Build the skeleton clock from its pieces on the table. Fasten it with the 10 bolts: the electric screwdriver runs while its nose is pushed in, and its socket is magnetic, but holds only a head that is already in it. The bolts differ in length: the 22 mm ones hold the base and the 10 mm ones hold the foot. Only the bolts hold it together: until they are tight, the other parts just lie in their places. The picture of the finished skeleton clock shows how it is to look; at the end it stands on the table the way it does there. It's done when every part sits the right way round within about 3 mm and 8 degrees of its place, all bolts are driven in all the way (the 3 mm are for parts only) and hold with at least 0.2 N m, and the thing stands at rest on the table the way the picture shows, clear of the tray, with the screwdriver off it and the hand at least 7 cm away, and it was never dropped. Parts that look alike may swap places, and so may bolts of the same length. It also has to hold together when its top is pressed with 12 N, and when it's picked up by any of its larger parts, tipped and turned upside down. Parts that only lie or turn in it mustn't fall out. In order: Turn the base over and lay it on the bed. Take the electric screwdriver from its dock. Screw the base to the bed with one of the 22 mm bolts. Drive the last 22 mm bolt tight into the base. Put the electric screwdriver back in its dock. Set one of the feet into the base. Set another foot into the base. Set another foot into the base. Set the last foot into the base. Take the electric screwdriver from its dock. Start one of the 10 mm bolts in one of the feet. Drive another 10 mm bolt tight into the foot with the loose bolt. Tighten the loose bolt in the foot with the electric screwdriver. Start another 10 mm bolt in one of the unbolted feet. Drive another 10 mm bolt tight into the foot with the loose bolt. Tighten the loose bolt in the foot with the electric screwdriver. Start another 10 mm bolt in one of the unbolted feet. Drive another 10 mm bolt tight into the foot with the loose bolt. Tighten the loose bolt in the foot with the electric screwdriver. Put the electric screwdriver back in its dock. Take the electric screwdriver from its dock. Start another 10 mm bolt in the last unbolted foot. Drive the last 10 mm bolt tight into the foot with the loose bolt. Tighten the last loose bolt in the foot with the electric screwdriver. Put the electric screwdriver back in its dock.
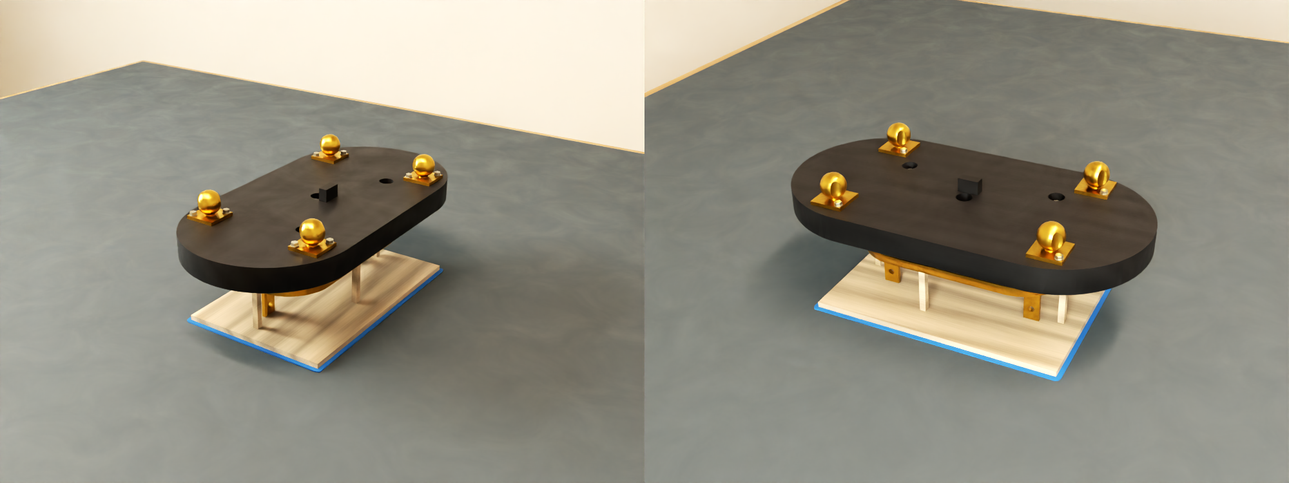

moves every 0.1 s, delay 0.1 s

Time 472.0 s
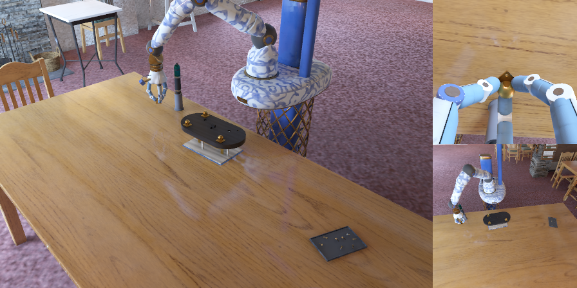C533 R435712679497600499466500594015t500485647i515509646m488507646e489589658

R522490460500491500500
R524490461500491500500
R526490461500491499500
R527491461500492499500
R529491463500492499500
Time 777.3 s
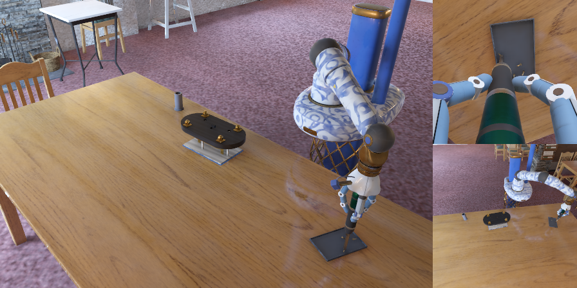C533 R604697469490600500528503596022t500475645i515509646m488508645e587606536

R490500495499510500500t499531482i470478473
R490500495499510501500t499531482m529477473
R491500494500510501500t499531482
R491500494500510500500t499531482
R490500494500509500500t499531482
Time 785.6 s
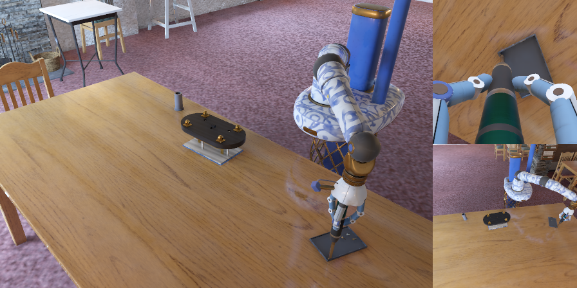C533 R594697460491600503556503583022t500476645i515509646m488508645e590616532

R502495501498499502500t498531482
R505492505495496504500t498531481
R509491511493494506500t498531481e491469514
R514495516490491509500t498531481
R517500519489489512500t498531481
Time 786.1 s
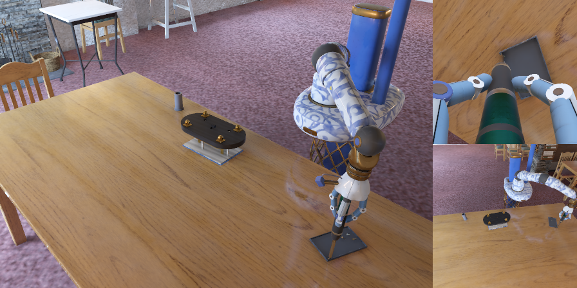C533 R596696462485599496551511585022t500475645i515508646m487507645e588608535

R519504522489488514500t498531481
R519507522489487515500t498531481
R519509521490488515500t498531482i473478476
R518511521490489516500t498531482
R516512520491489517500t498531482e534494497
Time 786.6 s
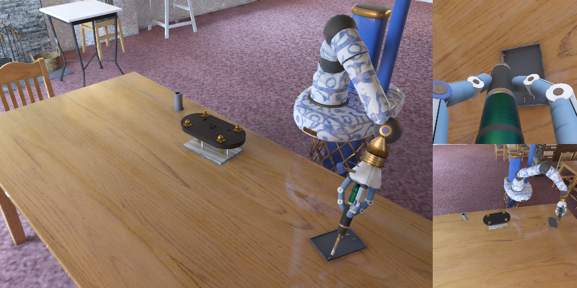C533 R603700472463588470524540588022t500475645i515508645m487507645e598589542

R515514519491489517500t498531482
R515516517491490518500t498531482
R515517516491491519500t498531482
R514518514492492520500t498531482
R513520514492493520500t498531482
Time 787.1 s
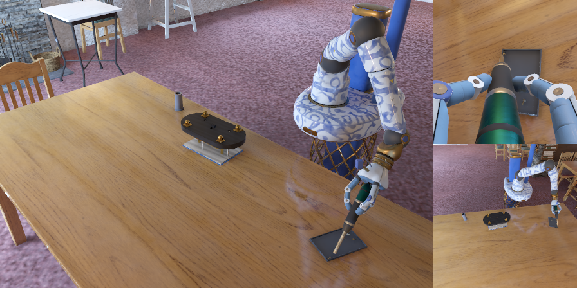C533 R610709480446565447489557581022t500475645i515508645m488507645e617592537

R512521513492493520500t498531482
R511522511493494520500t498531482
R509521509494495518500t498531482
R507518507495496515500t498531482
R504513505497498510500t498531482
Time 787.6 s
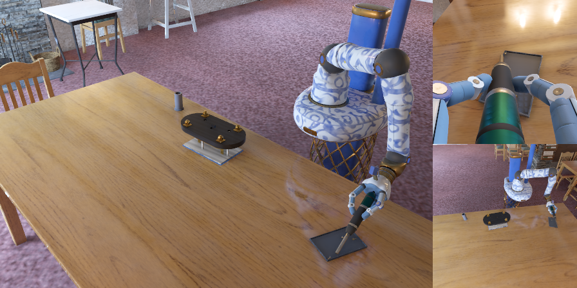C533 R614720485435535433458558570022t500475645i515508645m487507645e637614530

R501508503498499505500t498531482
R500504501t498531482
Rt498531482
Rt498531482
Rt498531482
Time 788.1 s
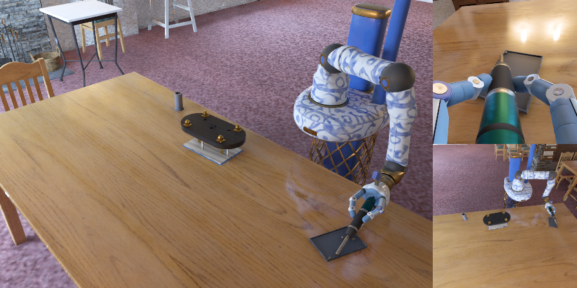C533 R615724486434527430451556567022t500475645i515508645m487507645e642622530

Rt498531482
Rt498531482
Rt498531482
Rt498531482
Rt498531482
Rt498531482
Rt498531482m528476475
Rt498531482
Rt498531482
Rt498531482i474477476
Rt498531482
Rt498531482
Rt498531482
Rt498531482
Rt498531482
Rt498531482
Rt498531482
R498500500500501501500t498531482
R495501499t498531482
R493502497t498531482
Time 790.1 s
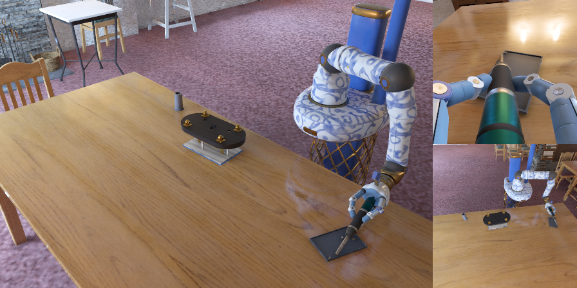C533 R614724486433526431451555568022t500475645i515508645m488507645e642623530

R493503496t498531482
R495501496t498531482
R496499497t498531482
R496499498500500499500t498531482e493499498
R497499498501499500500t498531482
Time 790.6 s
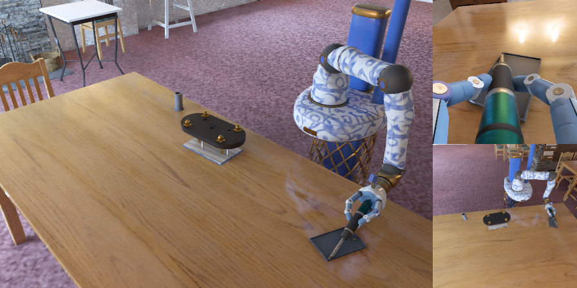C533 R611725484433526431452555568022t500475645i515508645m488507645e640624529

R497499498503498503500t498531482
R496499498507496508500t498531482
R496499498514492515500t498531482
R497498499519489521500t498531482
R497498499521487524500t498531482
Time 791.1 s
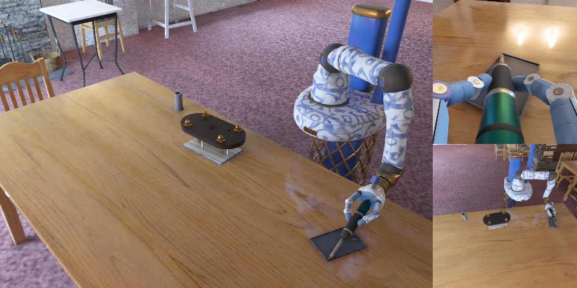C533 R609723484434527430441540571022t500475645i515508645m488507645e641623529

R497499498522487525500t498531482
R498499498523487525500t498531482e508497503
R498498498523487525500t498531482
R497497498523486525500t498531482
R498497498523486525500t498531482
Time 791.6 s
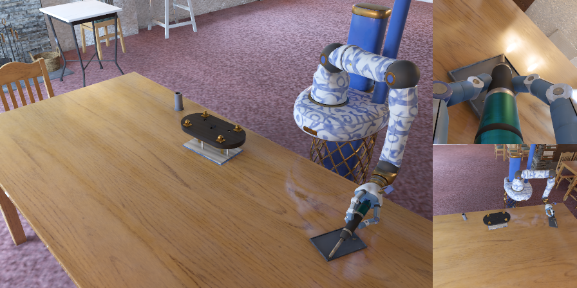C533 R608719483438528426421478558022t500475645i515508645m488507645e646621531

R498497498522487525500t498531482
R498498498520487523500t498531482
R498498498517489518500t498532482e503496503
R498499498512493512500t498532482
R498499498506496506500t498532482
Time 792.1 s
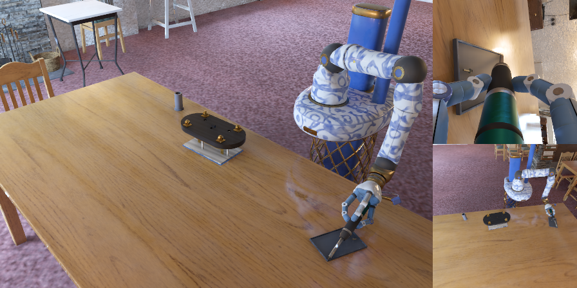C533 R608716480443532424433429521022t500475645i515508645m487507645e652618534

Rt498532482
Rt498532482
Rt498532482
Rt498532482
Rt498532482
Rt498532482
R499500499t498532482
R501499501t498532482
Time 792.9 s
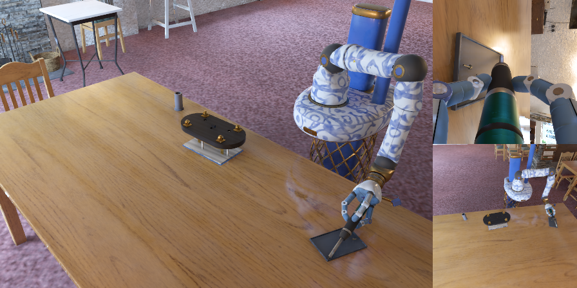C533 R608715480443533425436425515022t500475645i515508645m488507645e652618535

R503497503t498532482
R505495505t498532482
R505493506t498532482
R505492507t498532482
R503494505t498532482
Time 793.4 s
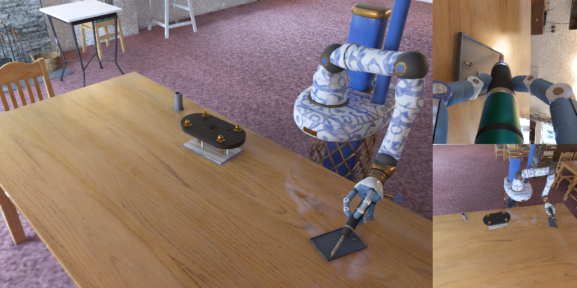C533 R610713482444533424436425515022t500475645i515507645m488507645e653616536

R501497503t498532482
Rt498532482
Rt498532482
Rt498532481
Rt498532481
Rt498532481
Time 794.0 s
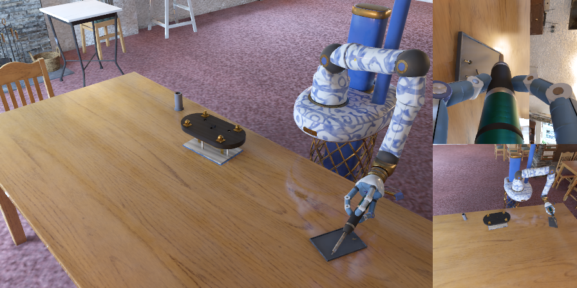C533 R611712483444533424436425515022t500474645i515507645m488507645e654614536

Rt498532481
Rt498532481i473479476
Rt498532481
Rt498532481
Rt498532481
Rt498532482
Rt498532482
Rt498532481
Rt498532481
Rt498532481
Rt498532482m527476475
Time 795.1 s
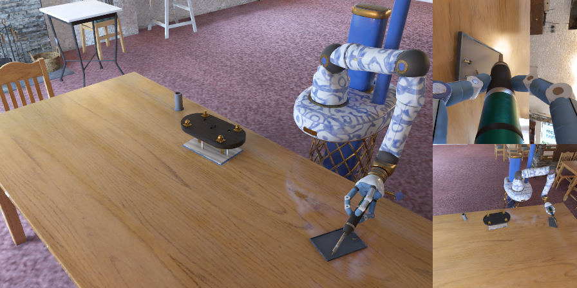C533 R611712483444533424436425515022t500474645i515507645m488506645e654614536

Rt498532482
Rt498532482
Rt498532481
Rt498532481
Rt498532481
Rt498532481
Rt498532482
Rt498532482
Rt498532482
Rt498532481
Rt498533481
Rt498532481
Rt498532482
Rt498532482
Rt498532482
Rt498533482
Rt498533482
Rt498532482
Rt498532482
Rt498532482
Rt498533482
Rt498533482
Rt498533482
Rt498532482
Rt498532482
Rt498533482
Rt498533482
Rt498533482
Rt498532482
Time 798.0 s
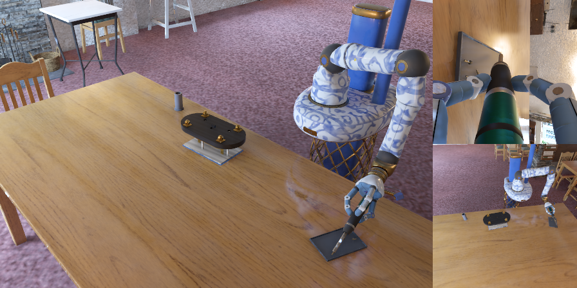C533 R611712483444533424436425515022t500474645i515507645m488506645e654614536

Rt498532482
Rt498533482
Rt498533482
Rt498533482
Rt498533482
Rt498533482
Rt498533482
Rt498533482
Rt498533482
Rt498533482
Rt498533482
Rt498533482
Rt498533482
Rt498533482
Rt498533482
Rt498533482
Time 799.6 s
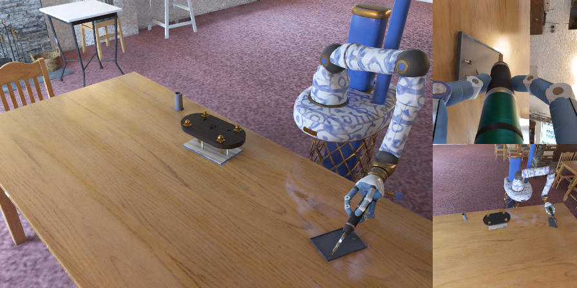C533 R611712483444533424436425515022t500474645i515507645m488506645e654614536

Rt498533482
Rt498533482
Rt498533482
Rt498533482
Rt498533482
Rt498533482
Rt498533482
Rt498533482
Rt498533482
Rt498533482
Rt498533482
Rt498533482
Rt498533482
Rt498533482
Rt498533482
Rt498533482
Rt498533482
Rt498533482
Rt498533482
Rt498533482
Rt498533482
Rt498533482
Rt498533482
Rt498533482
Rt498533482
Rt498533482i473480477
Rt498533482
Rt498533482
Rt498533482
Rt498533482
Rt498533482
Rt498533482
Rt498533482
Rt498533482
Rt498533482
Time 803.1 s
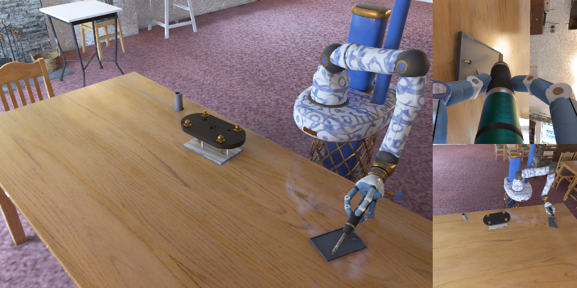C533 R611712483444533424436425515022t500474645i515507645m488506645e654614536

Rt498533482
Rt498533482
Rt498533482
Rt498533482
Rt498533482
Rt498533482
Rt498533482
Rt498533481
Rt498533481
Rt498533482
Rt498533482
Rt498533482
Rt498533481
Rt498533481
Rt498533482
Rt498533482
Rt498533482
Rt498533481
Rt498533481
Rt498533481
Rt498533482
Rt498533482
Rt498533481
Rt498533481
Rt498533481
Rt498533482
Rt498533482
Rt498533481
Rt498533481
Rt498533481
Rt498533481
Rt498533482
Rt498533482
Rt498533481
Rt498533481
Rt498533481
Rt498533481
R500498500t498533481
R500495501499501498500t498533481
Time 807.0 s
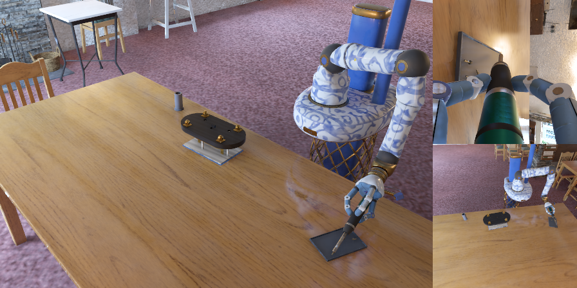C533 R611712483444533424436425515022t500474645i515507645m488506645e654614536

R499492501497502495500t498533481
R496488501494505488500t498533481
R494484502492509480500t498533481
R492482501489513472500t498533481
R490481501486516467500t498533482
